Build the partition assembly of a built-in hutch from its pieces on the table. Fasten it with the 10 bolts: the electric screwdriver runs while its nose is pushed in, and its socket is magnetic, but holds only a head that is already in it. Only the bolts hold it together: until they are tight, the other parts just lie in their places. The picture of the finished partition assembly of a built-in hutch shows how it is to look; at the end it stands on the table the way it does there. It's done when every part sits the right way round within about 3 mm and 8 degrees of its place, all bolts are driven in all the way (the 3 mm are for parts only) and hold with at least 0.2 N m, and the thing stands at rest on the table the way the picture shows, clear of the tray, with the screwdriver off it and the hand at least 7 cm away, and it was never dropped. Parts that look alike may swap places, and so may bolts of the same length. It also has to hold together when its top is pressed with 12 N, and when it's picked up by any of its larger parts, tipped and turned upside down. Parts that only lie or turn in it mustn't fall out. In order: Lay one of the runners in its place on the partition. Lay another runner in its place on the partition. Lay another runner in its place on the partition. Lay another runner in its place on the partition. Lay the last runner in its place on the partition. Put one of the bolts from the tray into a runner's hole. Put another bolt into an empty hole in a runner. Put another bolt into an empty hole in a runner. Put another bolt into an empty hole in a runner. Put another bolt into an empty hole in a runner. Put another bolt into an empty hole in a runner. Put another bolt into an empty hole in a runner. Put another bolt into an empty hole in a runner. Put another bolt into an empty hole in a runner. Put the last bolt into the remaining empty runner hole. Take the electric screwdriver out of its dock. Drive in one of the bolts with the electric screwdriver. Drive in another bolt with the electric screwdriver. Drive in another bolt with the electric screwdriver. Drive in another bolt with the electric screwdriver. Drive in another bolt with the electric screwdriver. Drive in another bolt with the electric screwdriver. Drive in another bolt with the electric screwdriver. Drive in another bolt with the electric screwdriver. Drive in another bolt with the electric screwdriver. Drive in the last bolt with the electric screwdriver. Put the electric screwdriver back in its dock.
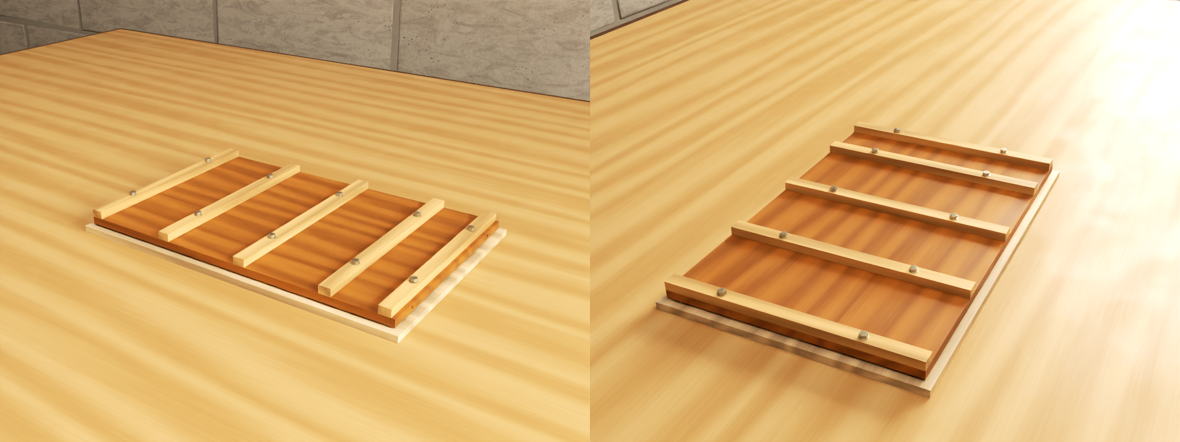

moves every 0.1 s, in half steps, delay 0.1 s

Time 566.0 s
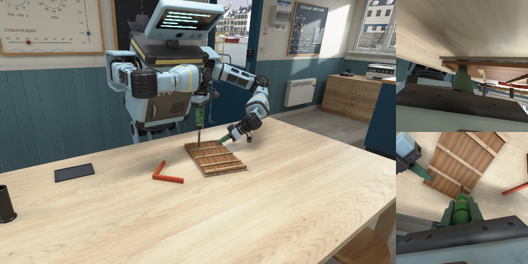C521 R502596530500600499456499410030e448542475 L528634552424564515481501402000e590566611

R497502501
R495502502
R496502500
R500504500
hold
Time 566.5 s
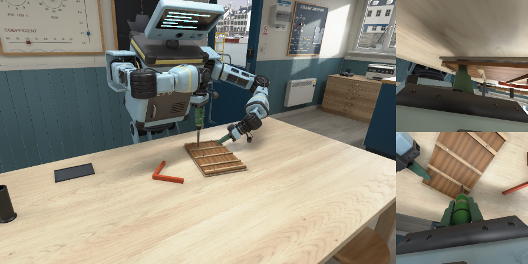C521 R501597530500600499456499410030e447543475 L528634552424564515481501402000e590566611

R502502501
hold
R502502501
R500500500
R497500501
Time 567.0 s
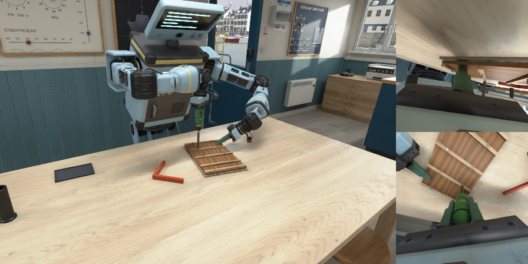C521 R501597531500600499456499410030e448543475 L528634552424564515481501402000e590566611

R496500498
hold
R500500496
hold
R504500497
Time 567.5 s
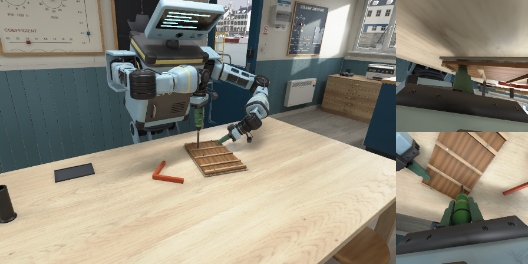C521 R500597530500600500457500410030e447543474 L528634552424564515481501402000e590566611

R505500498
R504500500
R504500502
R503500504
R501500503
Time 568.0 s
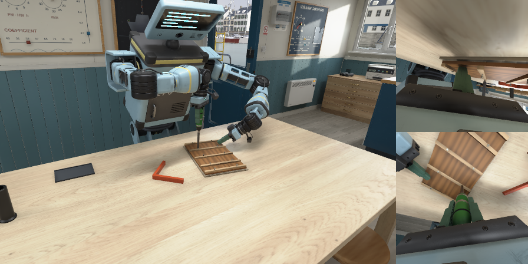C521 R501597530499600500456499410030e448543475 L528634552424564515481501402000e590566611

R499500502
R496498500
hold
R499500497
R502500496
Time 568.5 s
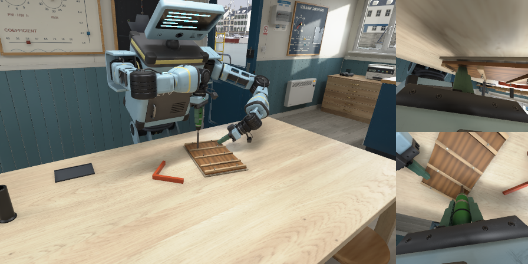C521 R500597531500600499457499410030e447543475 L528634552424564515481501402000e590566611

R504500497
hold
R503500499
hold
hold
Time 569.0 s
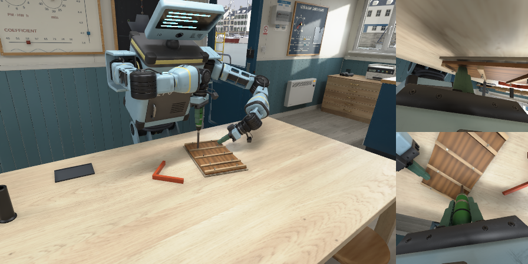C521 R501597530500600499456499410030e447543475 L528634552424564515481501402000e590566611

hold
hold
hold
hold
hold
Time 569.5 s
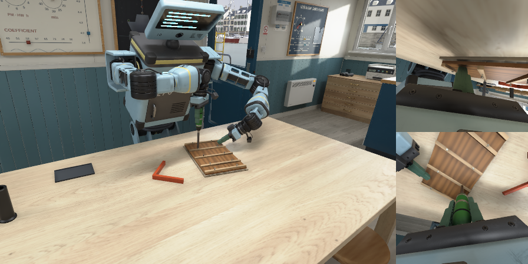C521 R501597530500600499456499410030e447543475 L528634552424564515481501402000e590566611

hold
R502500501
R502502501
R503502499
hold
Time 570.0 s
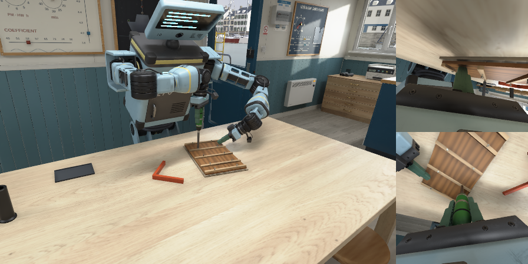C521 R501597530500600499456499410030e447543475 L528634552424564515481501402000e590566611

R500500496
hold
R499500497
R498500499
hold
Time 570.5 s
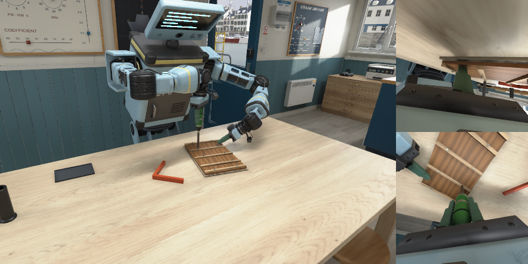C521 R501597530500600500457500410030e447543474 L528634552424564515481501402000e590566611

R499500502
R501500503
hold
R504500502
R506500501
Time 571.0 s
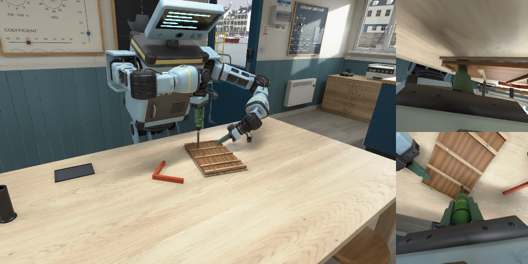C521 R500597530500600499456499410030e447543475 L528634552424564515481501402000e590566611

R505500498
R502500496
R500500496
R497500496
R497500496
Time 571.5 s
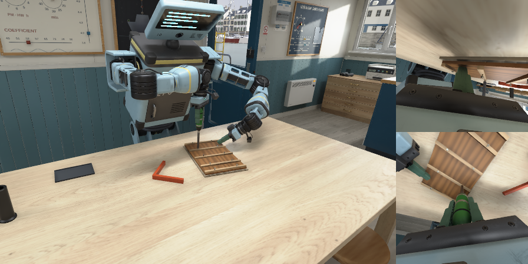C521 R501597530499600500457500410030e447543475 L528634552424564515481501402000e590566611

R496500498
R497500501
R498500504
R501500503
R502500501
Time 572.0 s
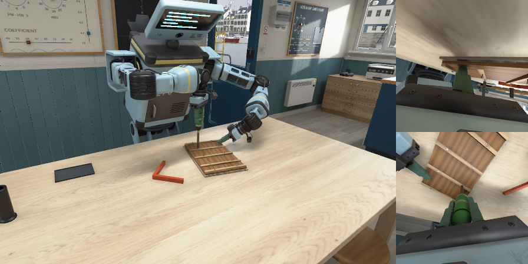C521 R500597530501600500456500410030e447543474 L528634552424564515481501402000e590566611

R503500499
hold
R501500498
hold
hold
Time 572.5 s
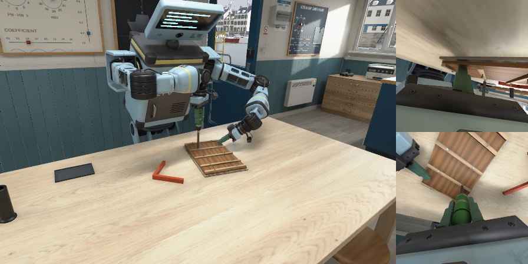C521 R500597530500600499457499410030e447543475 L528634552424564515481501402000e590566611

hold
hold
hold
hold
hold
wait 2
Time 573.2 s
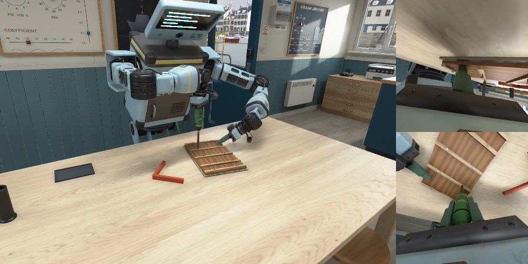C521 R500597530500600499456500410030e447543475 L528634552424564515481501402000e590566611

hold
hold
hold
hold
hold
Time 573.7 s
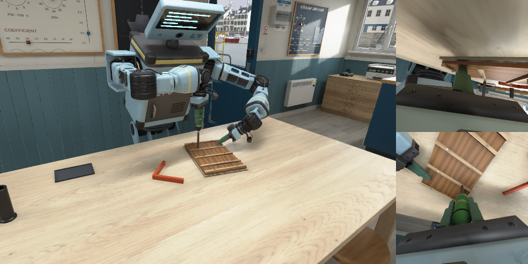C521 R500597530500600499456500410030e447543475 L528634552424564515481501402000e590566611

R501502498
R501506498
R503506499
R503504499
R501508498
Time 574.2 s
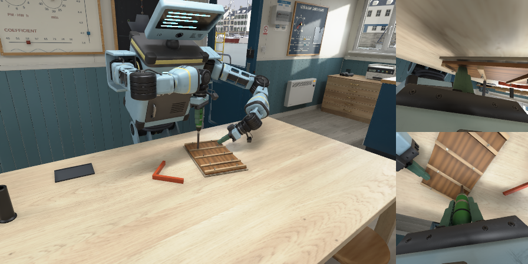C521 R501598530500600500456500410030e447544475 L528634552424564515481501402000e590566611

R501510498
R501510498
R500510500
hold
hold
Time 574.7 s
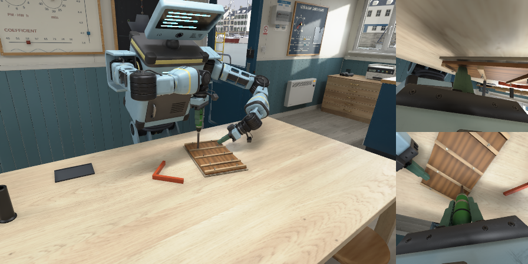C521 R501599530500600500457500410030e447544475 L528634552424564515481501402000e590566611

R501508498
hold
hold
R501510498
hold
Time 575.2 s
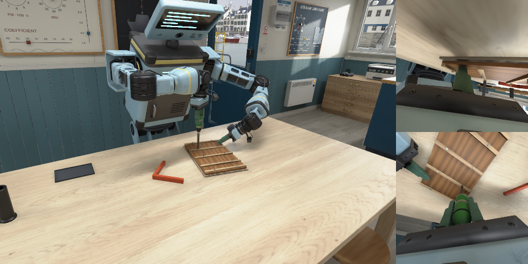C521 R501599530500600500457500410030e447544475 L528634552424564515481501402000e590566611

hold
hold
R500508500
hold
R500510500
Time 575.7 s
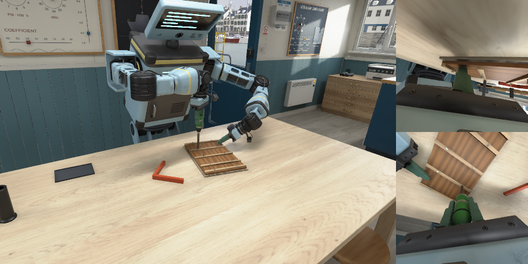C521 R501599530500600500456500410030e447545475 L528634552424564515481501402000e590566611

hold
hold
R503508499
hold
hold
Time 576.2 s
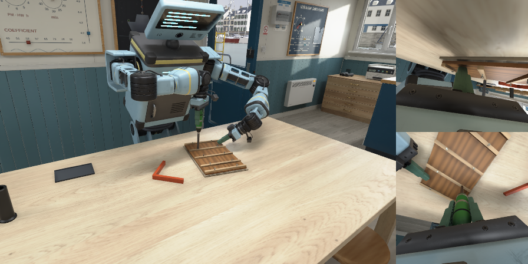C521 R501599530499600499457499410030e447545475 L528634552424564515481501402000e590566611

hold
hold
R500510500
hold
hold
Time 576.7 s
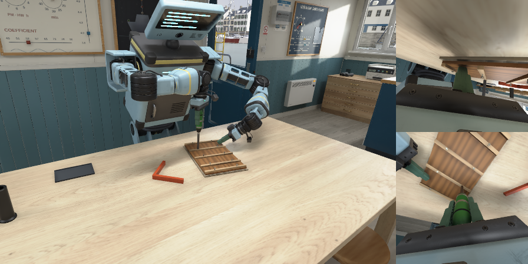C521 R501600530500600499457499410030e447545475 L528634552424564515481501402000e590566611

hold
hold
hold
hold
hold
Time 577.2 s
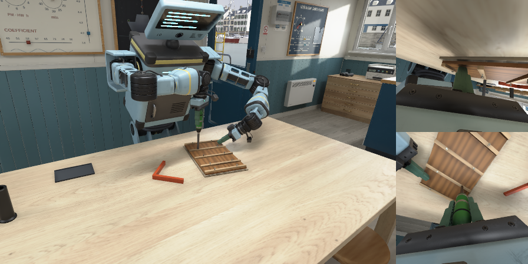C521 R501600530500600499457499410030e447545475 L528634552424564515481501402000e590566611

hold
hold
R500510500
hold
hold
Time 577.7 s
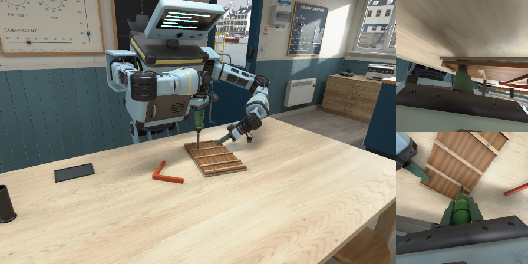C521 R501600530500600499457499410030e447545475 L528634552424564515481501402000e590566611

R501508498
hold
hold
hold
hold
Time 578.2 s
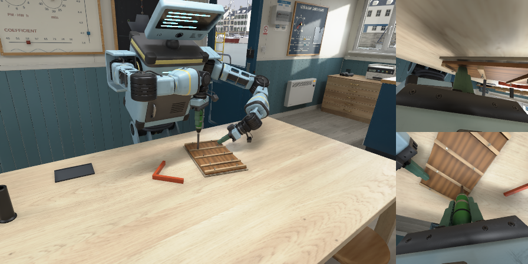C521 R501600530500600499458499409030e447545475 L528634552424564515481501402000e590566611

R500510500
hold
hold
hold
hold
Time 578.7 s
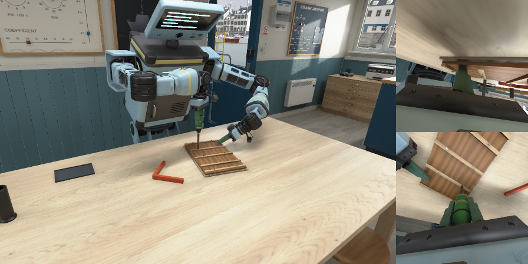C521 R501600530500600499457499410030e447545475 L528634552424564515481501402000e590566611

hold
hold
hold
hold
R500510500
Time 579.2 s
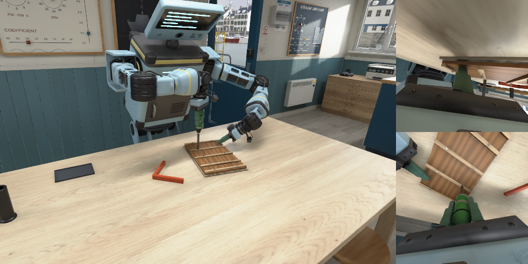C521 R501600530500600499456499410030e447545475 L528634552424564515481501402000e590566611

hold
hold
hold
hold
hold
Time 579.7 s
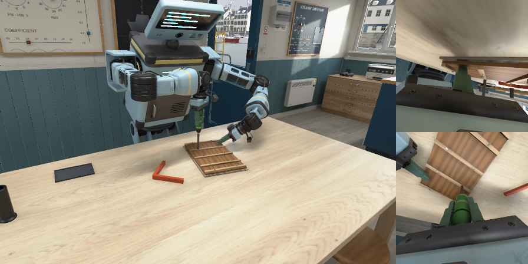C521 R501600530500600499456499410030e447545475 L528634552424564515481501402000e590566611

hold
hold
hold
hold
hold
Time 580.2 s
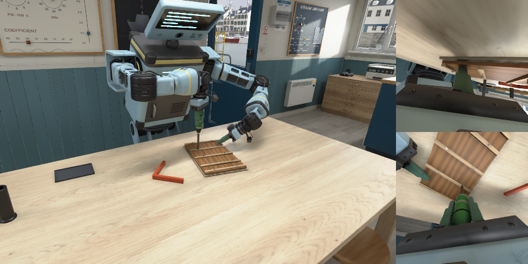C521 R501600530500600499456499410030e447545475 L528634552424564515481501402000e590566611

hold
hold
hold
R500508500
R500504500
R500494500
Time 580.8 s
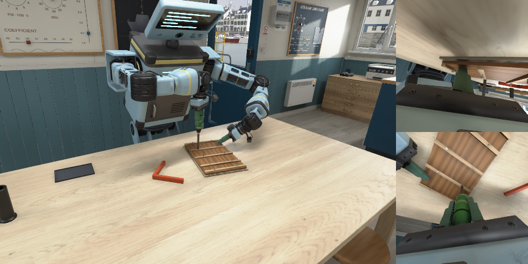C521 R501600530500600499456499410030e447545475 L528634552424564515481501402000e590566611

R501482498
R503474499
R504468500
R516476504
R532488508
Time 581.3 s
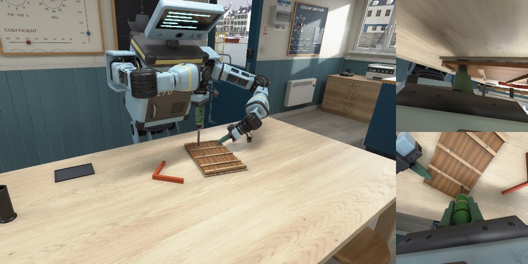C521 R501595530500600499456499410030e448542475 L528634552424564515481501402000e590566611

R554496518e542490527
R574500524
R582504526
R580508525
R567508518
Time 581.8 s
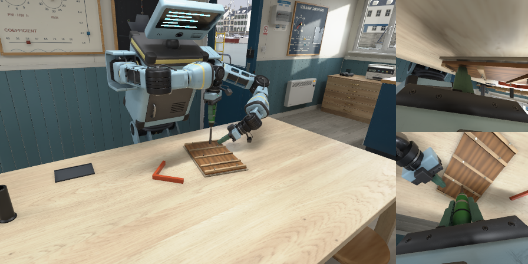C521 R519594536499600500457499410030e460541483 L528634552424564515481501402000e590565610

R545510513
R526510507
R510506503
hold
hold
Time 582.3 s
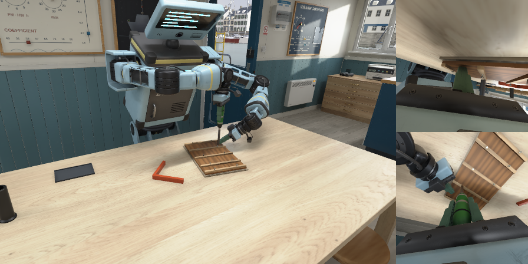C521 R527596539500600499457499410030e467542490 L528634552424564515481501402000e590566610

hold
hold
hold
hold
hold
hold
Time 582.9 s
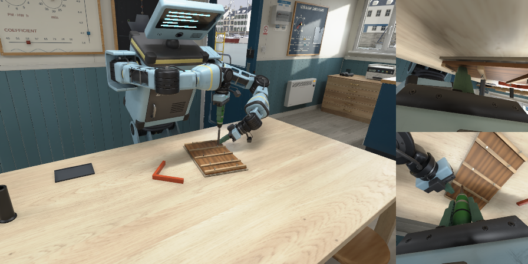C521 R527596539500600499457499410030e467542490 L528634552424564515481501402000e590565610

hold
hold
hold
hold
hold
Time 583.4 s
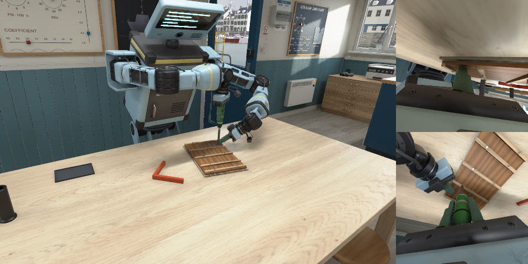C521 R527596539500600499456499410030e467542490 L528634552424564515481501402000e590565610

hold
hold
hold
hold
hold
hold
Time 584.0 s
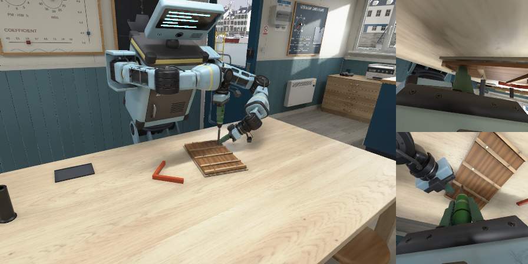C521 R527596539500600499456499410030e467542490 L528634552424564515481501402000e590566610

hold
hold
hold
hold
hold
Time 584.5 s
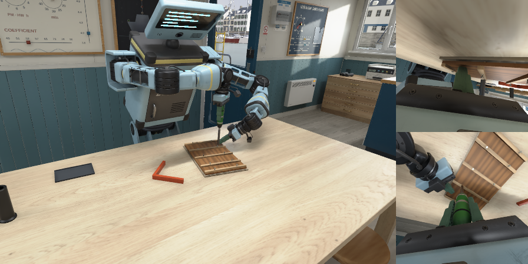C521 R527596539500600499456499410030e467542490 L528634552424564515481501402000e590566610

hold
hold
hold
hold
hold
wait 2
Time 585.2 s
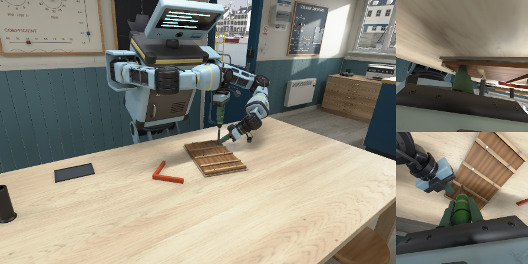C521 R527596539500600499456499410030e467542490 L528634552424564515481501402000e590566610

hold
hold
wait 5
R500500500
R497502501
R496504503
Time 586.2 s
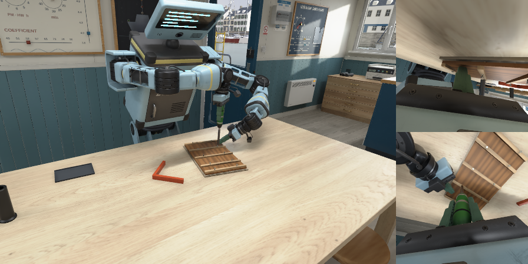C521 R527596539500600499457499410030e467542490 L528634552424564515481501402000e590566610

R499504502
R499504502
hold
R500502500
R501502498
